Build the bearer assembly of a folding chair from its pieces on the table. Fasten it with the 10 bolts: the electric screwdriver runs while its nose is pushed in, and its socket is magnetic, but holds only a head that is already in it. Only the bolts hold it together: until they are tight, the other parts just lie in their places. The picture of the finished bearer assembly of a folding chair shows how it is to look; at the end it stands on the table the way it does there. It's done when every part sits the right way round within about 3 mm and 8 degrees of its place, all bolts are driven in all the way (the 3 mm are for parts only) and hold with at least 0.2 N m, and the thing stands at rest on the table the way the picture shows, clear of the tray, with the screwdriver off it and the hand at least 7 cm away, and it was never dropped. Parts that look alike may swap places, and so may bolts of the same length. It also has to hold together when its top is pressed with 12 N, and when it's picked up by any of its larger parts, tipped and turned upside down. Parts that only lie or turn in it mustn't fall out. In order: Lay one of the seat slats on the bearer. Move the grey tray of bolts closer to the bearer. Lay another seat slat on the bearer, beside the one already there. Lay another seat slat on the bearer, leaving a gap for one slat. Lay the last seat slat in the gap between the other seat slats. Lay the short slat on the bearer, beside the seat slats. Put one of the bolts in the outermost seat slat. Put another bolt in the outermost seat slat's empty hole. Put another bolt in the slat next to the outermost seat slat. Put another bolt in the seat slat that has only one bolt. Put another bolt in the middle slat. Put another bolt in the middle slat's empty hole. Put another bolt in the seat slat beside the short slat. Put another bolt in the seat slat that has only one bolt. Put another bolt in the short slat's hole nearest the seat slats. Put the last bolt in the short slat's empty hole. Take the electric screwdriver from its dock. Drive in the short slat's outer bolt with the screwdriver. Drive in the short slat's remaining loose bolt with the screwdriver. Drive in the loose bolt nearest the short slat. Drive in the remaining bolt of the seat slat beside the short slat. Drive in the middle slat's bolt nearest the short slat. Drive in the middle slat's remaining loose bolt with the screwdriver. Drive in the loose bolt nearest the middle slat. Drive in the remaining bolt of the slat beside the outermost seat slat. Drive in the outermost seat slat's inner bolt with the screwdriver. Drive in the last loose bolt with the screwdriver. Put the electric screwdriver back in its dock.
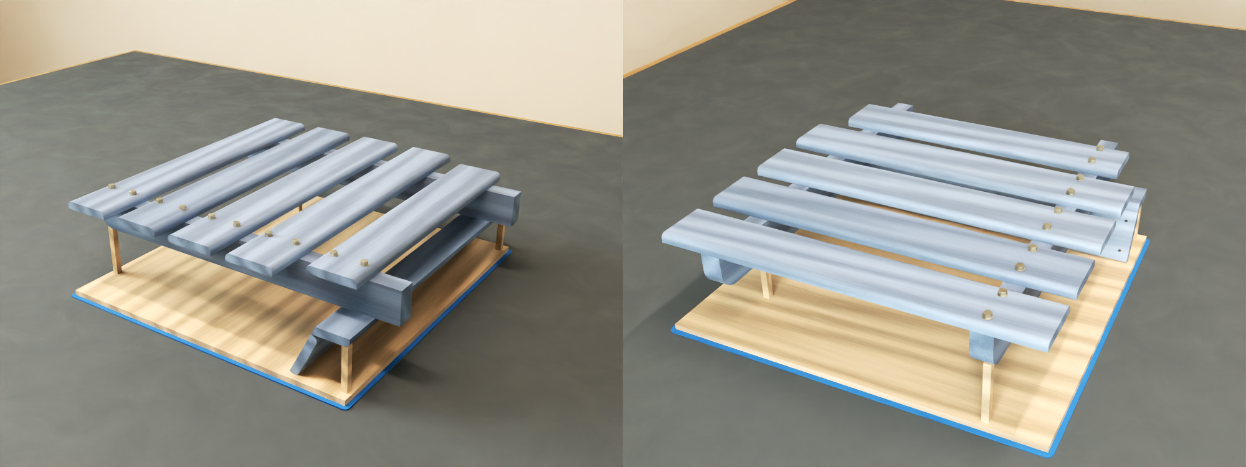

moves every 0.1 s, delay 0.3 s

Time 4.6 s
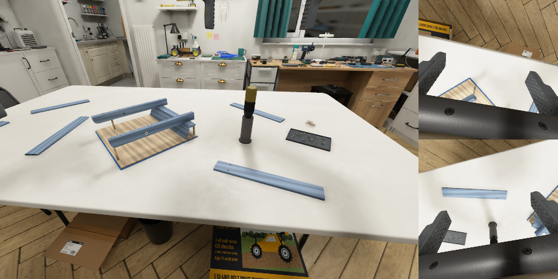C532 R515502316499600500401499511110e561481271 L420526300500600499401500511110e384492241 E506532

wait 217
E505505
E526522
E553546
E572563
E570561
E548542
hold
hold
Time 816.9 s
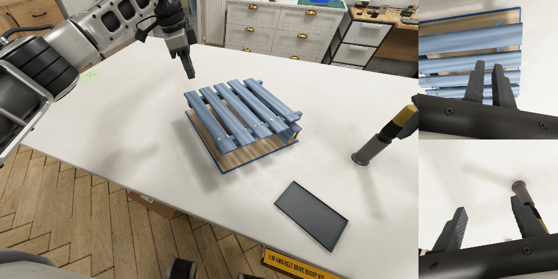C549 R593563295524597509468499595061e626527238 L487570371524597501494500600012e432537315 E511549

E409500
E415500
E441500
hold
hold
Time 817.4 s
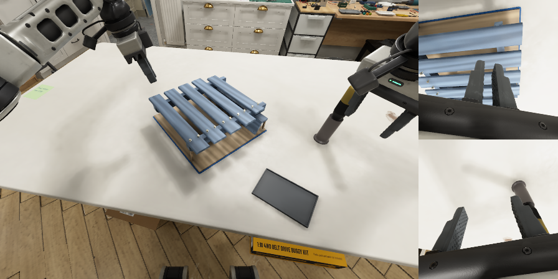C549 R573563316521597514445499584061e620527269 L452570364523597507469500595012e413537296 E497549

hold
hold
hold
hold
hold
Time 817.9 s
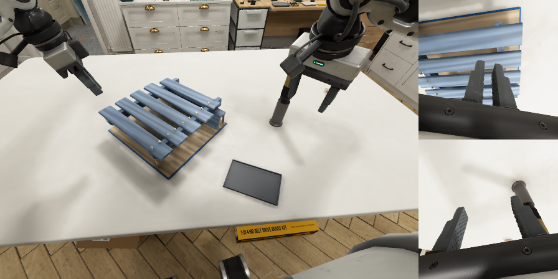C549 R554563329518597518429499571061e609527293 L425570352521597512451500587012e401537277 E485549

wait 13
R500496500500501500500 L499500496
R500486501499505501500 L496501487501498499500
R501479504499509502500e495489504 L492501475502497497500
R502480510498514502500e495484504 L488502463502495495500
R504485516498517503505e494483504 L486502454503494495500
R504491519498519503500e494484504 L486502451503494495500
R504496520498519503500 L486501451503495494500
R504499521498519503500e493493505 L485501451503494494500
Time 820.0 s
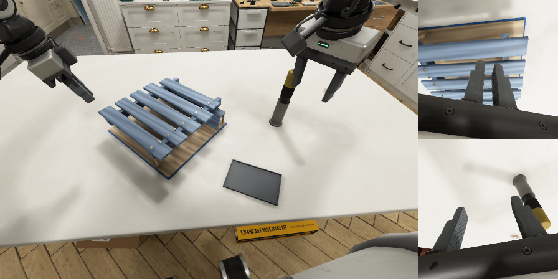C549 R554556331518597514439499579061e607523294 L422571342524596515447500585012e391541268 E485549

R504500521499519504500 L484501452503494495500
R504499522500519504500 L485501452503494495500
R505499523500519504500 L485501452504494495500
R504500523500518504500 L485502452504495495500
R504500523500518504505 L486502457503495495500
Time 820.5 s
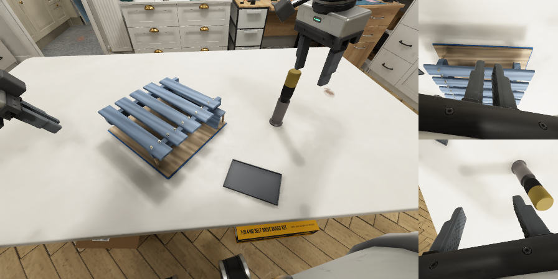C549 R557553342515599505470500595066e604517297 L414571316530592525437500578012e375545239 E485549

R504501523500519504500 L489501467502496496500
R504501523501519504500 L492501480502498498500
R504500523501519504500 L496500491501499499500
R504500523501519503500
R503501523501518503500
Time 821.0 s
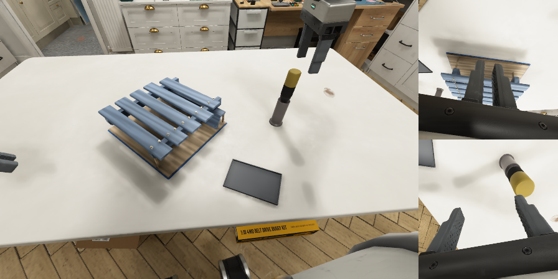C549 R559553355508600500505500600071e599517301 L407572294535587534430500571012e371532206 E485549

R503504521502516503500 L500501500
R502509515502511502500
R501512508501506501500
L500500500
hold
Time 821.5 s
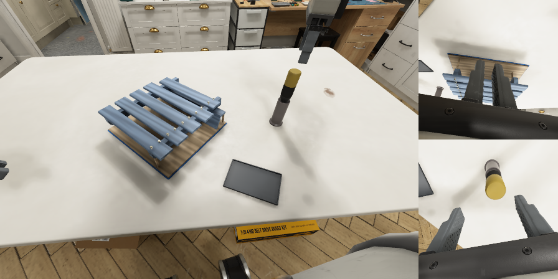C549 R561554367501600500540500592071e593518306 L406572291535587535429500571012e371529202 E485549

hold
R500500500
hold
hold
hold
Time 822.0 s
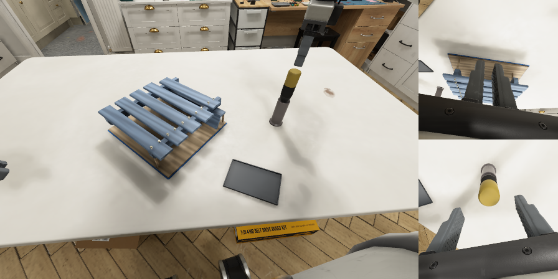C549 R561556369500600501542499591071e593518306 L406572291535587535429500571012e371529202 E485549

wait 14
R500505500
R501513501
R501522501500501500497
R500527501500501500507
R500528501500500500495
R500529500
R500530500500500500496e504508498
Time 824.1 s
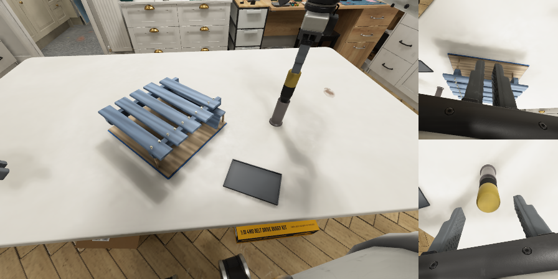C549 R561563369500600501543500590068e594521306 L406572291535587535429500571012e371529202 E485549

R500531500 Le500499501
R500528500
R500524500e501507499
R499514501
hold
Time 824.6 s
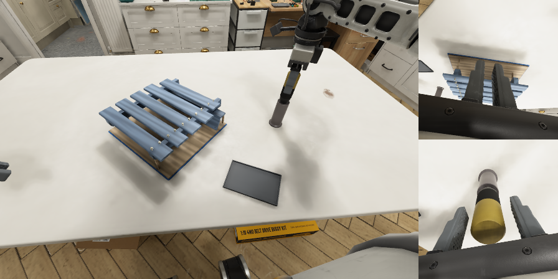C549 R561581369500600500543500590059e595528305 L406572291535587535429500571012e371529202 E485549

R500501500500500500503
hold
R500500499500500500460
R500500500500500501460
R500500500500500501467
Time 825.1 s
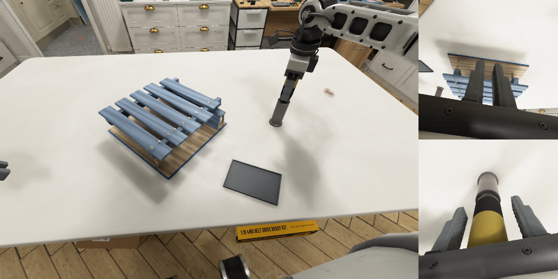C549 R561585369500600500543500590062e595529305 L406572291535587535429500571012e371529202 E485549

hold
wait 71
R500498500
R500489500
R499477500
R499464499
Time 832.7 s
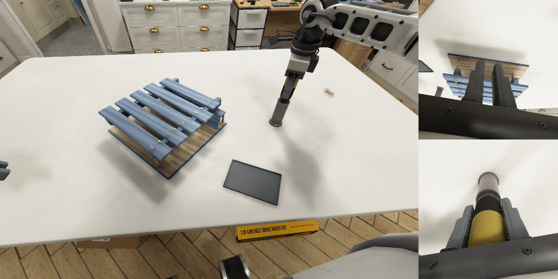C549 R561585369499600500543500590036e596529305 L406572291535587535429500571012e371529202 E485549

R500459499
R501459499
R500461498
R493463499
R483468501
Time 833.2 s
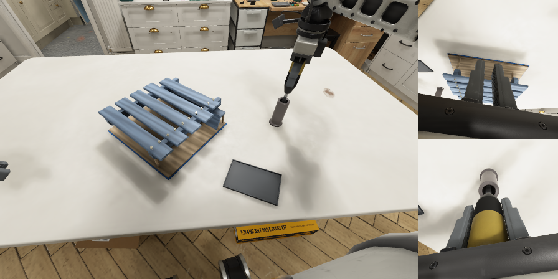C549 R561572369499600501543500590036e595524305 L406572291535587535429500571012e371529202 E485549

R467480501
R453491500
R447496499
R446496498
R447496498
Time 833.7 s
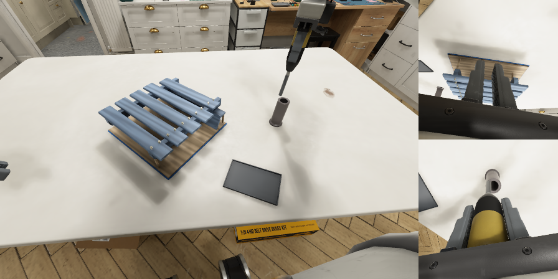C549 R554555369499600500543500590036e590518308 L406572291535587535429500571012e371529202 E485549

R447497500e462492511
R446497500
R446497500
R447498499
R452500499
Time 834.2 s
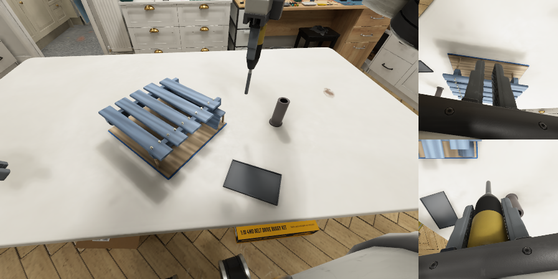C549 R526554368499600500543500590036e572515315 L406572291535587535429500571012e371529202 E485549

R467507499
R484514500
R496512500
hold
hold
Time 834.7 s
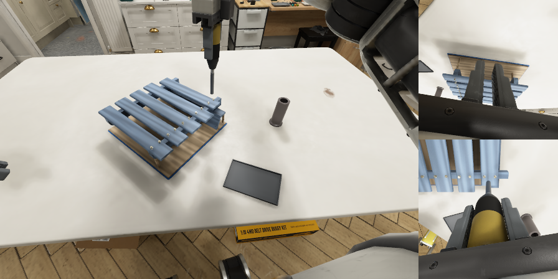C549 R501554368500600500543500590036e551514318 L406572291535587535429500571012e372529202 E485549

hold
hold
hold
R500499500
hold
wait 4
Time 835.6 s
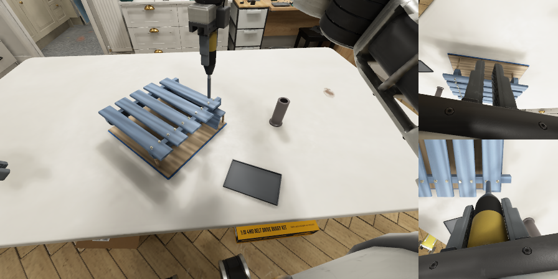C549 R499558368499600500543500590036e550516318 L406572291535587535429500571012e371529202 E485549

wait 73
R504500505
R510503511
R511506511
R507507507
R503507503
R501507500
R500505500
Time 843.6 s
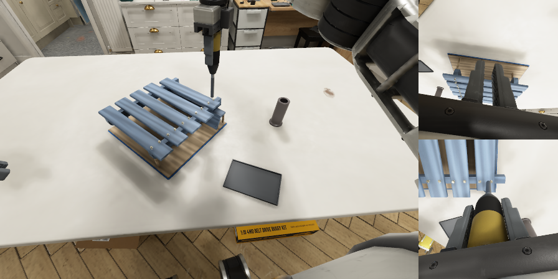C549 R502559371499600500543500590036e550516318 L406572291535587535429500571012e371529202 E485549

hold
hold
R499502500
hold
R500502499
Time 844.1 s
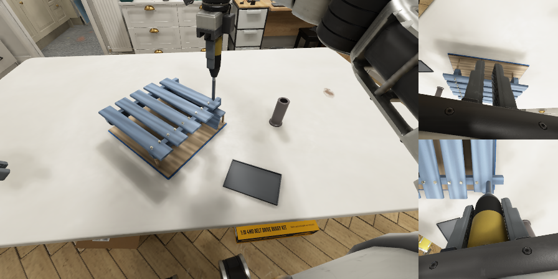C549 R503562372499600500543501590036e550518319 L406572292535587535429500571012e371529202 E485549

hold
R501501499
R501501500
R501502501500500499500
R500502501
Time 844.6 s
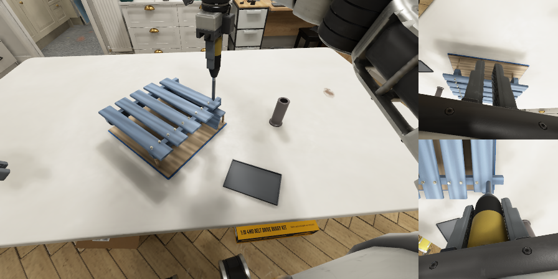C549 R503562372499600501543500590036e551518319 L406572291535587535429500571012e371529202 E485549

R500502501
R500503501
R500505501
R500506500
R500506500
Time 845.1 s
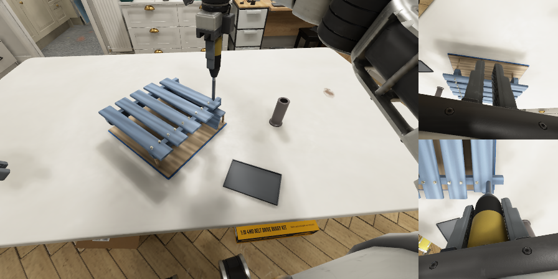C549 R503562372499600500543500590036e550518319 L406572292535587535429500571012e371529202 E485549

R500506500
hold
hold
hold
R500505501
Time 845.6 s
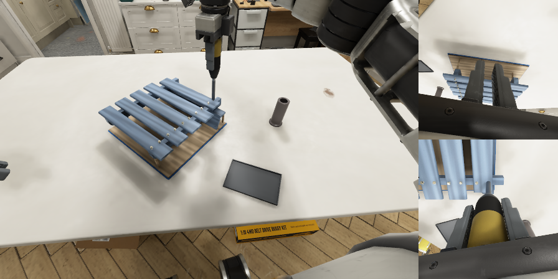C549 R503563372500600501543499590036e551518319 L406572292535587535429500571012e371529202 E485549

hold
R500506501
hold
hold
hold
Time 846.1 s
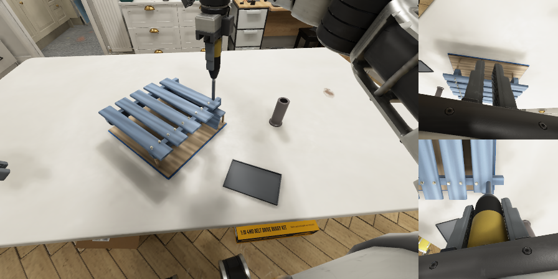C549 R503563372500600501543500590036e550518319 L406572292535587535429500571012e371529202 E485549

hold
hold
hold
hold
hold
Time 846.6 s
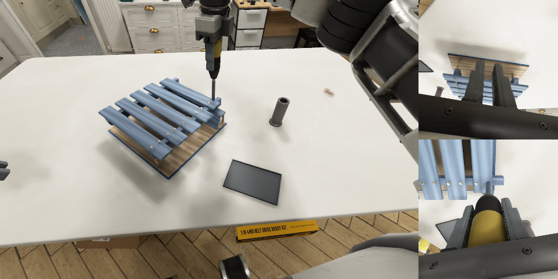C549 R503563372500600501543500590036e550518319 L406572292535587535429500571012e371529202 E485549

R501505500
hold
R500506500
hold
hold
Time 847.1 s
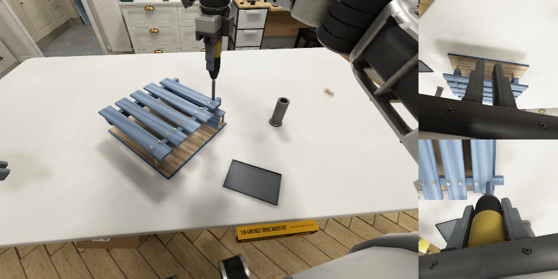C549 R503563372500600501543499590036e551518319 L406572292535587535429500571012e371529202 E485549

hold
hold
hold
hold
hold
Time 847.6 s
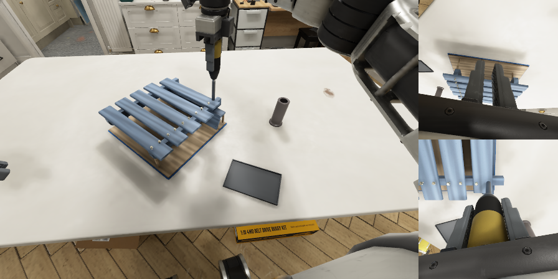C549 R503563372500600501543499590036e551519319 L406572292535587535429500571012e371529202 E485549

hold
hold
R500505501
hold
hold
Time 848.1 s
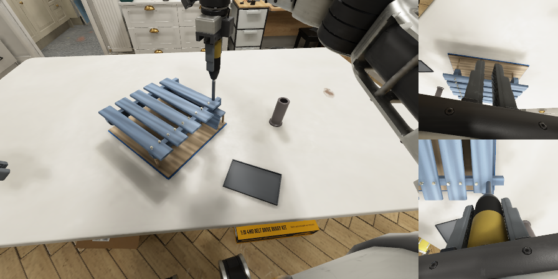C549 R503563372500600501543499590036e551519319 L406572292535587535429500571012e371529202 E485549

hold
R500505501
hold
hold
R500506500
